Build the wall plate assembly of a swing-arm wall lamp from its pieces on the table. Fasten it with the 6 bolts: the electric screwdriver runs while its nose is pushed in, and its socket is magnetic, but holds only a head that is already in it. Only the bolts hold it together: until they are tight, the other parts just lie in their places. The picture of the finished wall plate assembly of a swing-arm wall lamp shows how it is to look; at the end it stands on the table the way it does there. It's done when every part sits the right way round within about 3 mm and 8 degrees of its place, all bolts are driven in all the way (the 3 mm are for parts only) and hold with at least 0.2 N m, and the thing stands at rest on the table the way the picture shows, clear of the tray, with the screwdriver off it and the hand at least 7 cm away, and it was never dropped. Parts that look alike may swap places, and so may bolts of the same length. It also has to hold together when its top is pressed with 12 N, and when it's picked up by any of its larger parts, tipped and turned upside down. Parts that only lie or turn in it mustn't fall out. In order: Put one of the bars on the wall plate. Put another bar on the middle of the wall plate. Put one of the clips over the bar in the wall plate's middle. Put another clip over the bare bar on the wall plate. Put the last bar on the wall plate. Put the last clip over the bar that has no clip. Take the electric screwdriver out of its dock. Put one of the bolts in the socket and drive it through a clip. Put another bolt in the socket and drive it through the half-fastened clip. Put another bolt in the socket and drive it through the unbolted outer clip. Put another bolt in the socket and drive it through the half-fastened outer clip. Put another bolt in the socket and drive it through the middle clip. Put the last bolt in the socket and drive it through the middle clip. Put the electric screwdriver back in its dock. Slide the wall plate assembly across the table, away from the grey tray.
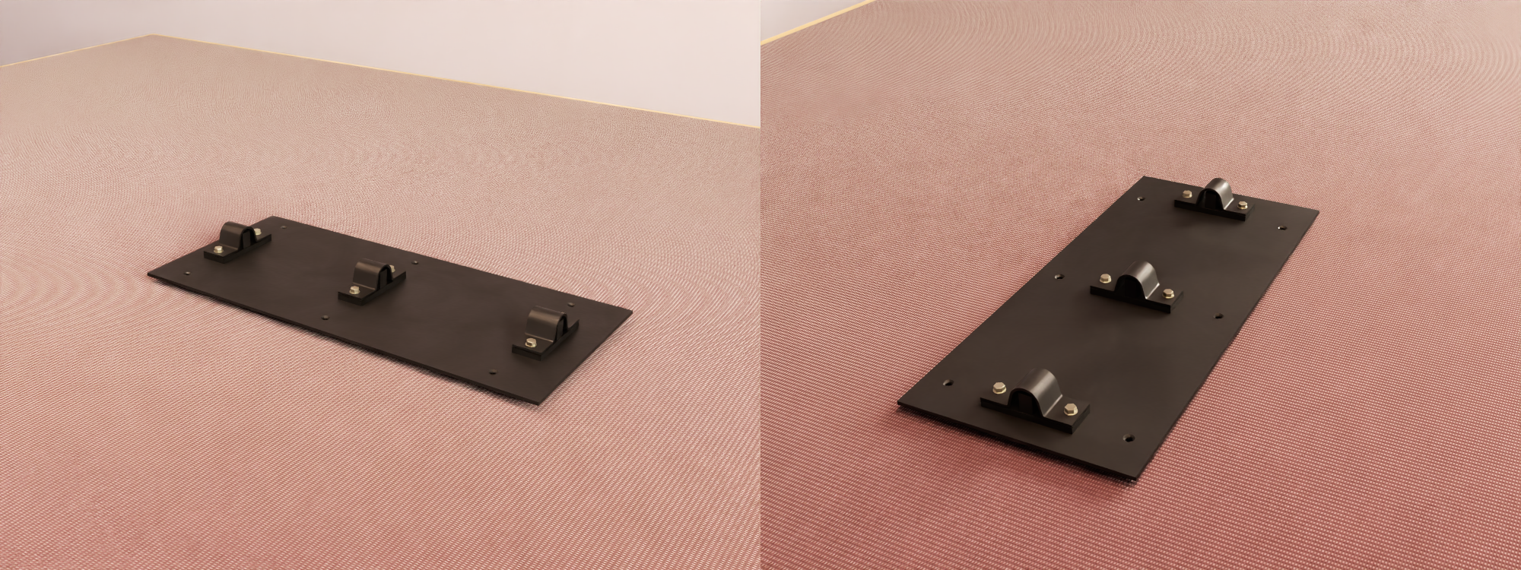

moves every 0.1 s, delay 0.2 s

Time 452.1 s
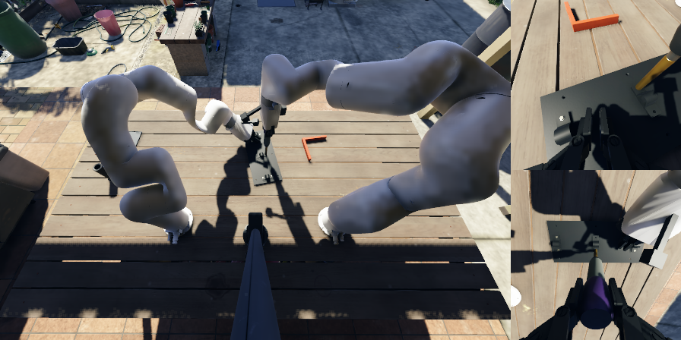C562 R512645372498600500479499598034e577554292 L502688393573567487482500402010e413575343

hold
hold
hold
hold
hold
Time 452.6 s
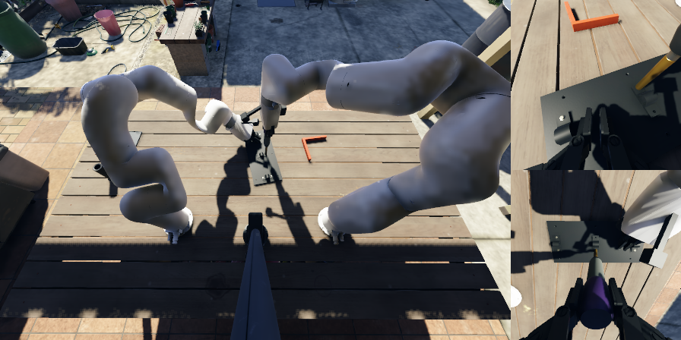C562 R512645372498600500479499598034e577554292 L502688393573567487482500402010e413575343

hold
hold
hold
L502507497
hold
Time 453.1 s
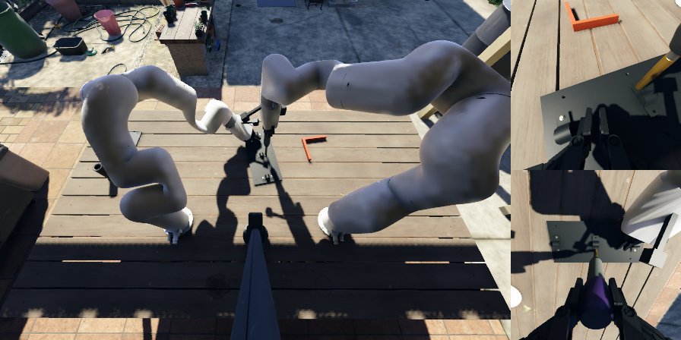C562 R512645372498600500479499598034e577554292 L502688393573567487482500402010e413575343

hold
hold
hold
hold
hold
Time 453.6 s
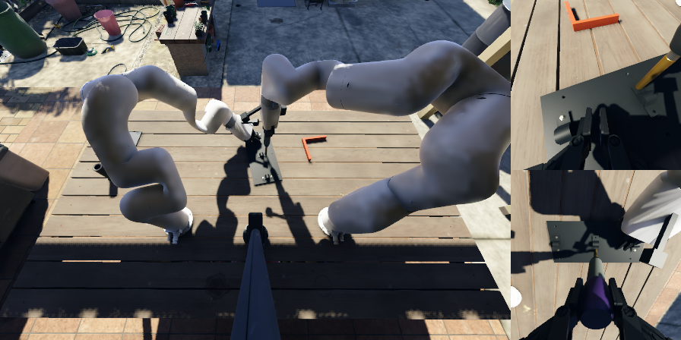C562 R512645372498600500479499598034e577554292 L502688393573567487482500402010e413575343

hold
hold
hold
hold
hold
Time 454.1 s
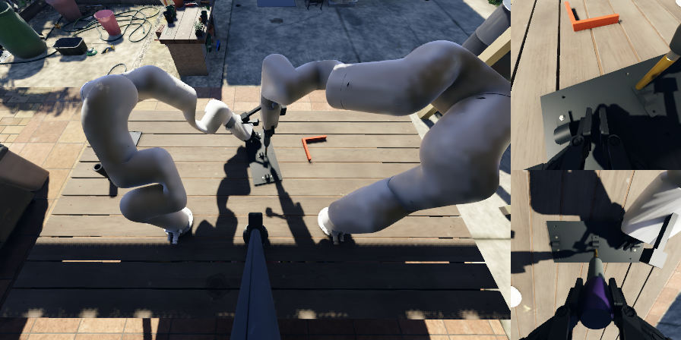C562 R512645372498600501479499598034e577554292 L502688393573567487482500402010e413575343

hold
hold
R501506498
hold
hold
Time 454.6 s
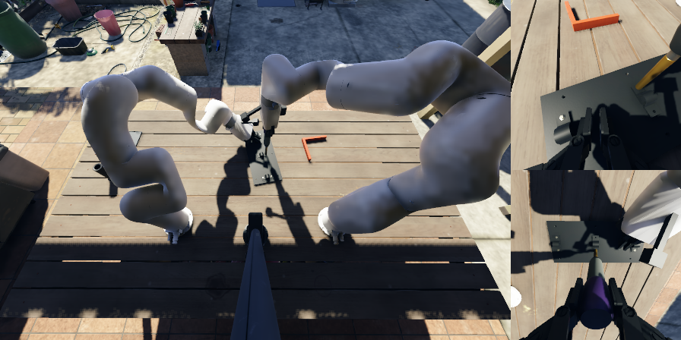C562 R512645373498600501480499598034e577554292 L502688393573567487482500402010e413575343

hold
hold
hold
hold
hold
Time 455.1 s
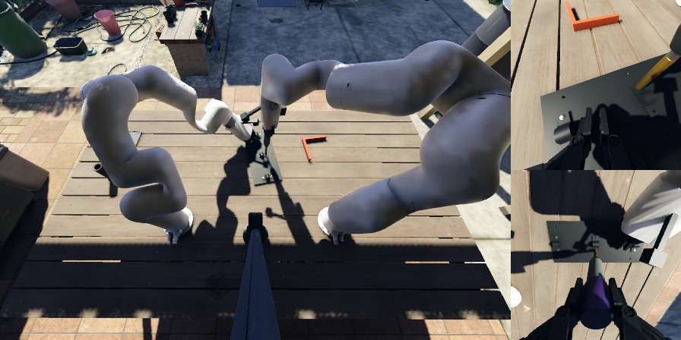C562 R512645372498600501479499598034e577554292 L502688393573567487482500402010e413575343

hold
hold
hold
hold
hold
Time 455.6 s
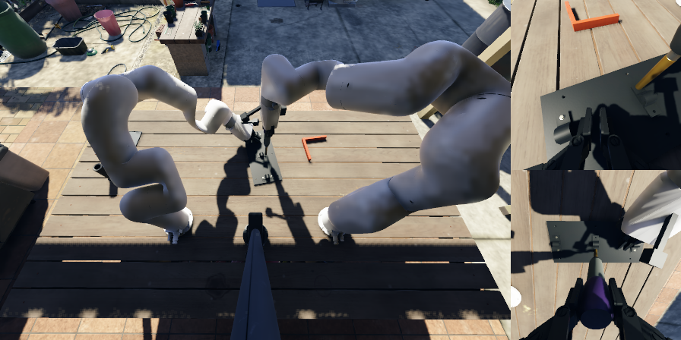C562 R512645372498600501479499598034e577554292 L502688393573567487482500402010e413575343

hold
hold
hold
hold
hold
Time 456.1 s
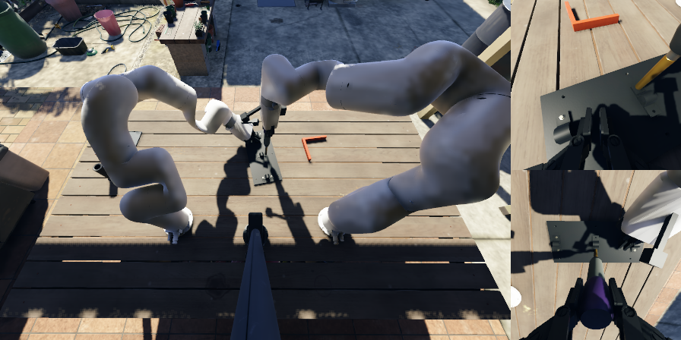C562 R512645372498600501479499598034e577554292 L502688393573567487482500402010e413575343

hold
hold
hold
hold
hold
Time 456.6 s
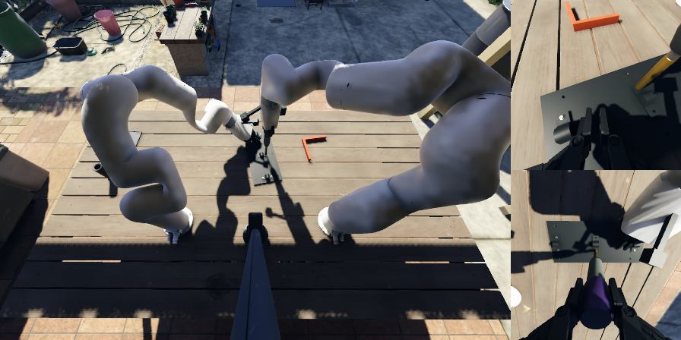C562 R512645372498600501479499598034e577554292 L502688393573567487482500402010e413575343

hold
hold
hold
hold
hold
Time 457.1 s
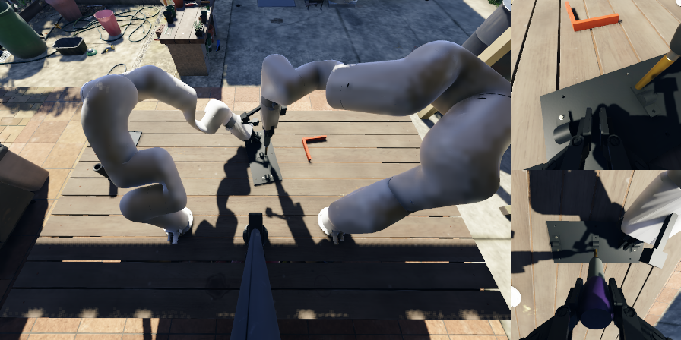C562 R512645372498600501479499598034e577554292 L502688393573567487482500402010e413575343

hold
hold
hold
hold
hold
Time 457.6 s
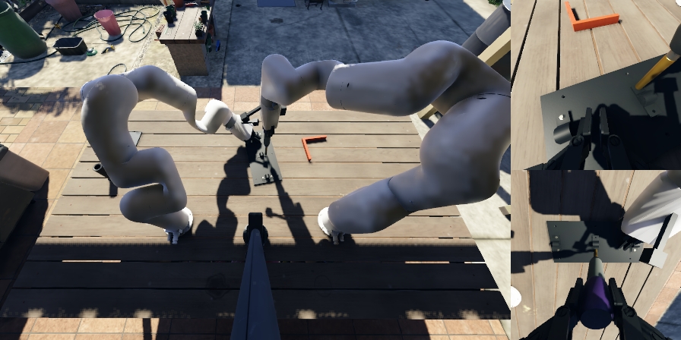C562 R512645372498600501479499598034e577554292 L502688393573567487482500402010e413575343

hold
hold
hold
hold
hold
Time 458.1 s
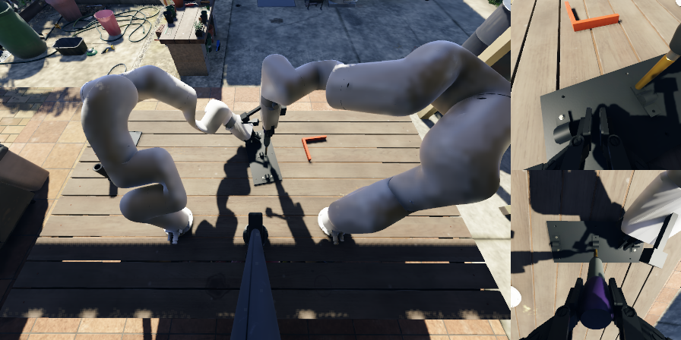C562 R512645372498600501479499598034e577554292 L502688393573567487482500402010e413575343

hold
hold
hold
hold
hold
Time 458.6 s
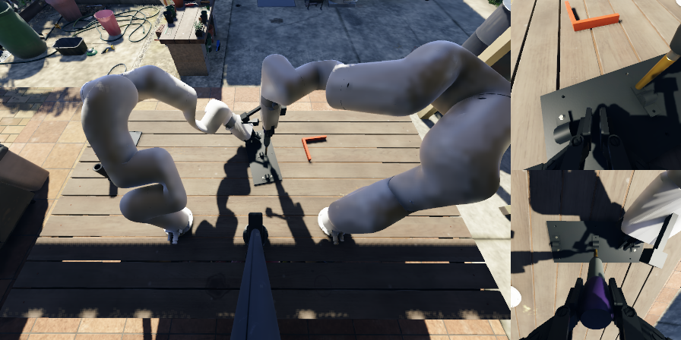C562 R512645372498600501479499598034e577554292 L502688393573567487482500402010e413575343

hold
hold
hold
hold
hold
